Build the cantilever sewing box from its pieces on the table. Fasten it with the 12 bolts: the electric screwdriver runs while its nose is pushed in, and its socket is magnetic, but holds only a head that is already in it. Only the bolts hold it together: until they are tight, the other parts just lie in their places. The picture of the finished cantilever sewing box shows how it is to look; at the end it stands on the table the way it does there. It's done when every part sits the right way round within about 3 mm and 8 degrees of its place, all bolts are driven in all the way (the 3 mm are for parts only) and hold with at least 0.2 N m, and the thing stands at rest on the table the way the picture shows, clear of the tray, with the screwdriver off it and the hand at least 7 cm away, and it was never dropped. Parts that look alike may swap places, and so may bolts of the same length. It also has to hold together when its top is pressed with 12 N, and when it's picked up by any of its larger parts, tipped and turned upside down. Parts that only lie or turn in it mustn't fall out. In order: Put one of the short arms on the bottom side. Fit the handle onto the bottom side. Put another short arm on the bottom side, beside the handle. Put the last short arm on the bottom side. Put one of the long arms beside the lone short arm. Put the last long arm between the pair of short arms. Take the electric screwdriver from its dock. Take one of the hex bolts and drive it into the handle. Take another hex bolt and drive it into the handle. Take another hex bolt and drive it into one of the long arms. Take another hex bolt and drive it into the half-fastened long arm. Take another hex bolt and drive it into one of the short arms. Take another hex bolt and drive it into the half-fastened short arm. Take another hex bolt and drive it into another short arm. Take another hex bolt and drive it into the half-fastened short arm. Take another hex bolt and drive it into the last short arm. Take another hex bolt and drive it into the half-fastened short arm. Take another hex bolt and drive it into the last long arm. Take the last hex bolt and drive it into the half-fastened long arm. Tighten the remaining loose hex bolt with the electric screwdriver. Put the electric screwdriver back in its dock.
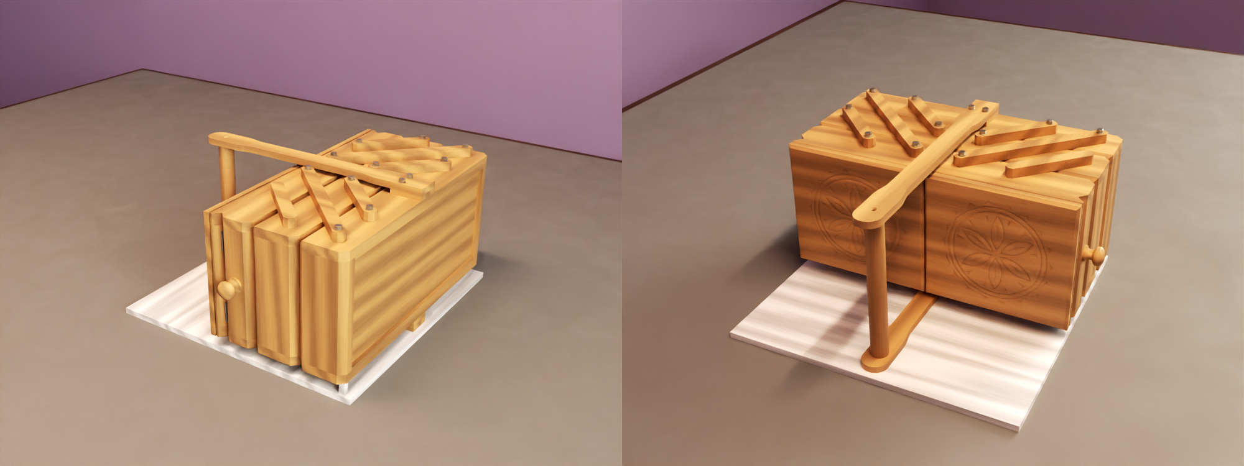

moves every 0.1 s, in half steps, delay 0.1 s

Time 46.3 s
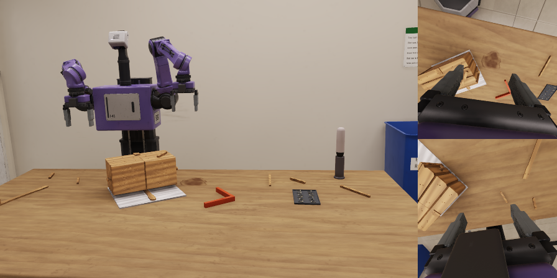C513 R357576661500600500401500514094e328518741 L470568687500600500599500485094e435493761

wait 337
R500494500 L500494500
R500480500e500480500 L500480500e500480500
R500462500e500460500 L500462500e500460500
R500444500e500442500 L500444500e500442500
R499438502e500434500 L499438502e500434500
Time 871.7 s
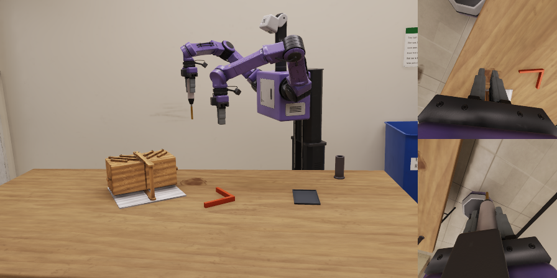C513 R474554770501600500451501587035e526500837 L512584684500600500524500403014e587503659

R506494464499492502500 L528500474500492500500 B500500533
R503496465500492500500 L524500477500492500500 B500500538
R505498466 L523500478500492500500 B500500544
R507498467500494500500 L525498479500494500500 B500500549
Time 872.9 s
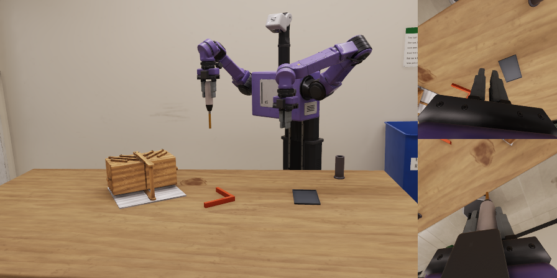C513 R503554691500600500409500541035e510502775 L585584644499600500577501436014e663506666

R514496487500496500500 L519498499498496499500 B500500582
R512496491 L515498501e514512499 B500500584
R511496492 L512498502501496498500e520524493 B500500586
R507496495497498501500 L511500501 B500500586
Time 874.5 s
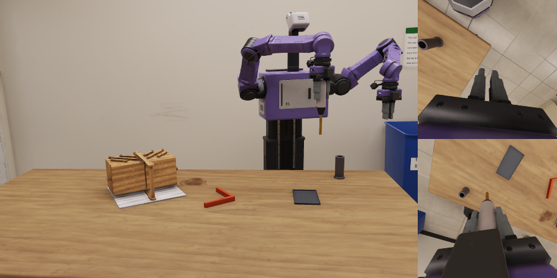C513 R618554640500600500414500448035e553502694 L703584681500600500596500527014e729506757

R475496500500506500500 L483500486500506500500 B500500554
R471496498 L480498482500506500500 B500500549
R470496497500506500500 L481500480500506500500 B500500544
R471498495500506500500 L480500478500506500500 B500500538
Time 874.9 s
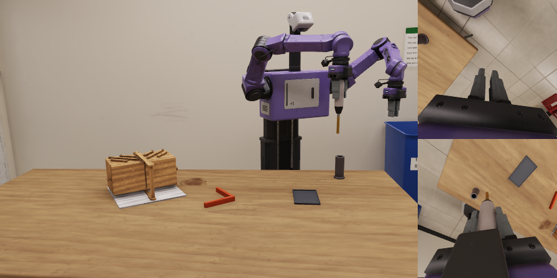C513 R634554643500600500421500438035e562501687 L713584693500600500592500538014e729505772

R468498496500506500500 L480500478500506500500 B500500532
R466498495500506500500 L479498475500508500500 B500500526
R467496493500508500500 L478498474 B500500521
R465496492500508500500 L478498474498508499500 B500500514
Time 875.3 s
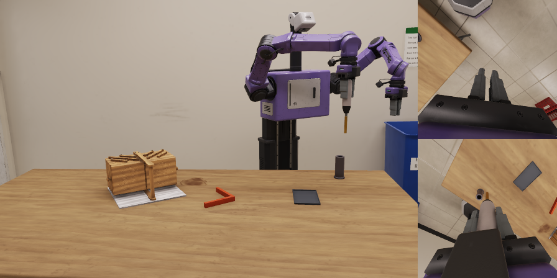C513 R640554644500600500424500435035e565500684 L717584698500600500591500542014e728504777

R465496492500508500500e468500496 L479500472497508501500 B500500508
R463498493500508500500 L479500472499508502500
R467498493 L479500475500506500500
R472498496500506500500 L484500480500506500500
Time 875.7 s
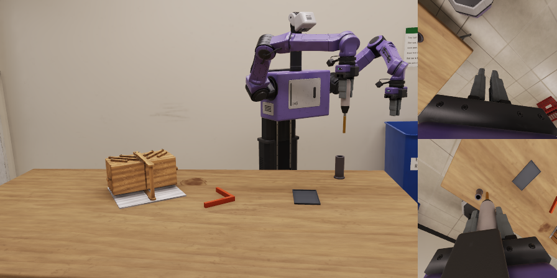C513 R636554643500600500422500437035e562500682 L715584696500600500592500540014e727503774

R483496498 L489498487
R491496500
R495496502 L496500498
L498500499
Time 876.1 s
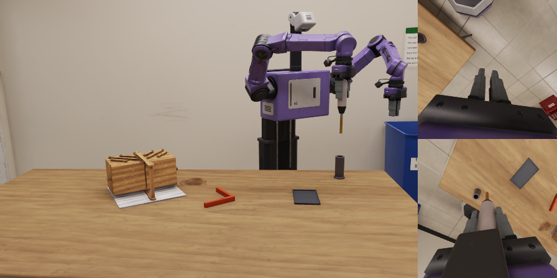C513 R634554643500600500421500438035e560500683 L713584694500600500592500539014e726502772

hold
hold
R502498501
hold
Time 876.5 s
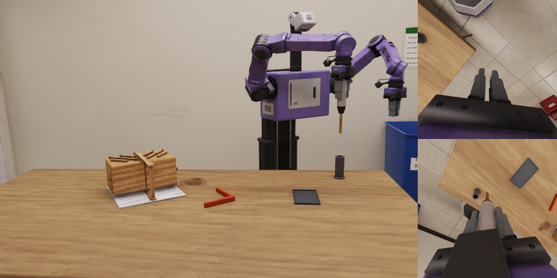C513 R634554642500600500421500438035e560500683 L713584693500600500592500538014e726502772

hold
hold
hold
hold
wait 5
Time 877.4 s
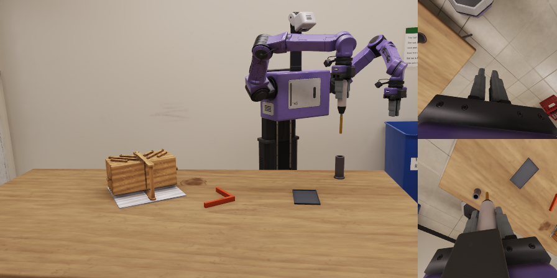C513 R634554643500600500421500438035e560500683 L713584693500600500592500539014e726502772

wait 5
R500494504
R501492510
R509510525
R516538545
R524568564
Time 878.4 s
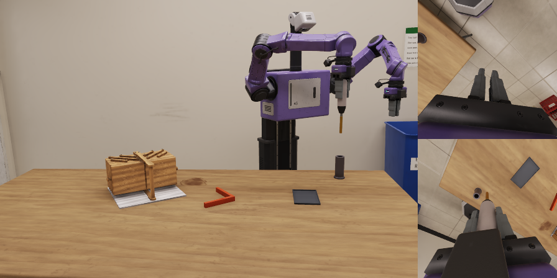C513 R635555645500600500421500438035e560499683 L713584693500600500592500538014e726502772

R529590573e506506494
R529598575
R527596572
R520578554
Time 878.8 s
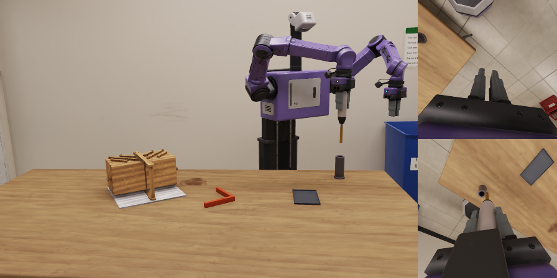C513 R640571657500600499421499438035e561500683 L713584693500600500592500538014e726502772

R512554536
R506530519
R501514510
hold
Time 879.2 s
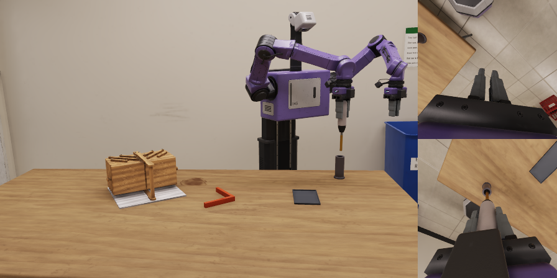C513 R642578661500600500421500438035e563501682 L713584693500600500592500538014e726502772

hold
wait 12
R499504502
R497512501
R496524503
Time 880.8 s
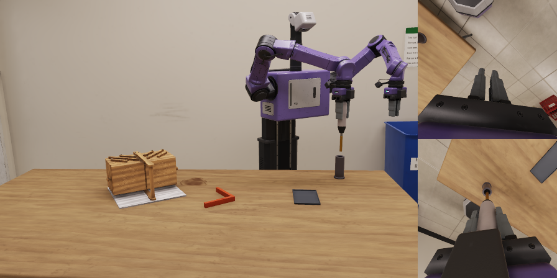C513 R642579662500600500421500438035e563501682 L713584693500600500592500538014e726502772

R495534502e501514487
R496546503
R496556503
R496572503
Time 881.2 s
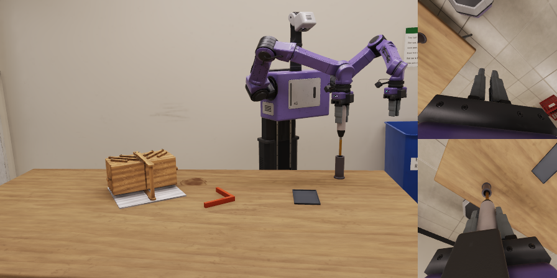C513 R641584662500600500421500438035e563502680 L713584693500600500592500538014e726502772

R498584504e517530477
R499590502
R499586502
R499568502
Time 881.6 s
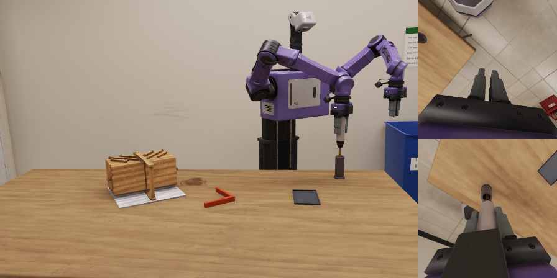C513 R641597662500600500421500438035e566507677 L713584694500600500592500538014e726502772

R499550502
R499532502
R499520502
hold
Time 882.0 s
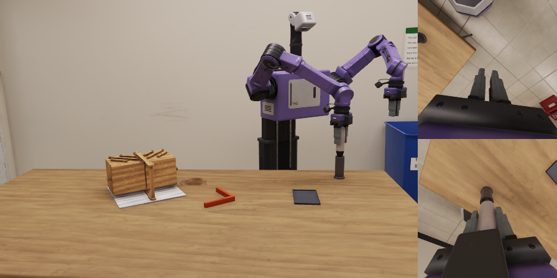C513 R641607662500600500421500438035e569510675 L713584693500600500592500538014e726502772

hold
hold
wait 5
R498504499499500502521
hold
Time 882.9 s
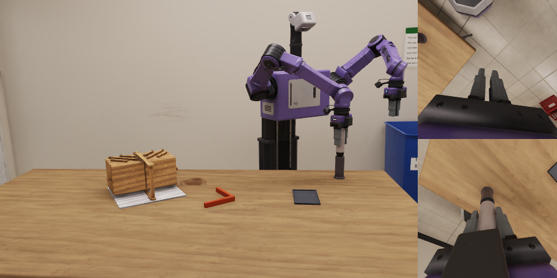C513 R641608662501600500421500438036e569511675 L713584694500600500592500539014e726502772

hold
R500500500500500500500
R499496502
R500486500
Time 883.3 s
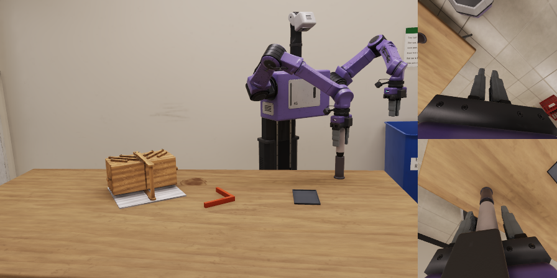C513 R641609662500600499421500438056e570511675 L713584694500600500592500538014e726502772

R500468500e486492504
R500442500
R500420500
R499406502
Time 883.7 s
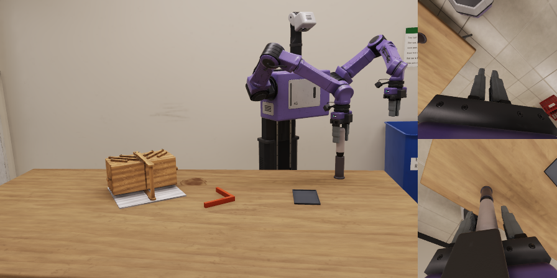C513 R641601662500600499421500438056e567508676 L713584693500600500592500538014e726502772

R499402502e476468523
R500400500
R500406500
R501422498
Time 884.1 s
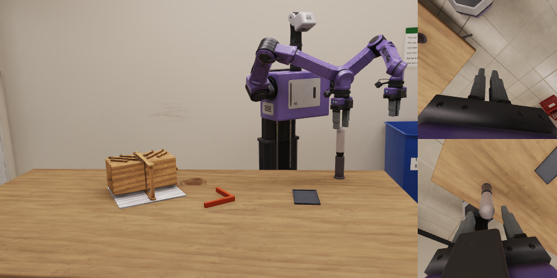C513 R641587662500600499421500438056e564504679 L713584694500600500592500538014e726502772

R502444501
R502468501
hold
hold
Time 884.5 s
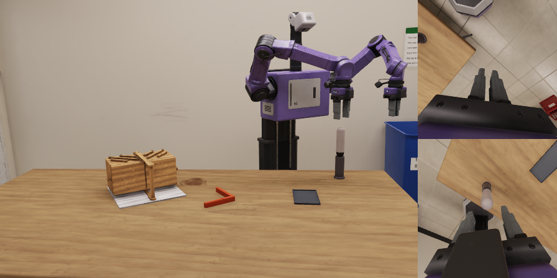C513 R641578662500600499421500438056e563500682 L713584694500600500592500539014e726502772

hold
hold
hold
hold
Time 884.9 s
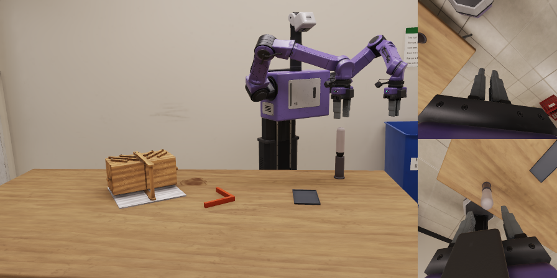C513 R641578662500600499421500438056e563500683 L713584694500600500592500538014e726502772

hold
hold
hold
hold
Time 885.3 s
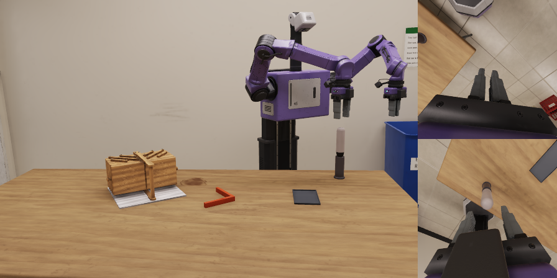C513 R641578662500600499421500438056e563500683 L713584694500600500592500538014e726502772

done
